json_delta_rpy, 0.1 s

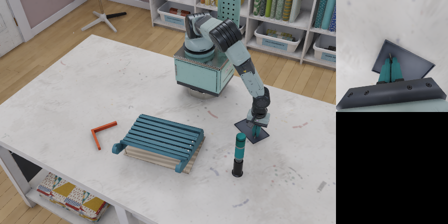R 202 369 16, 0 0 -100, 12 -99 0, 6. Camera 1338 677 1272, -59 -41 -69, -51 85 -7

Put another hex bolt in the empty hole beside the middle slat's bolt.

{"arm": {"position": {"x": 0.1, "y": -0.4, "z": 3.5}, "rotation": {"roll": 0.0, "pitch": 0.0, "yaw": -0.2}}}
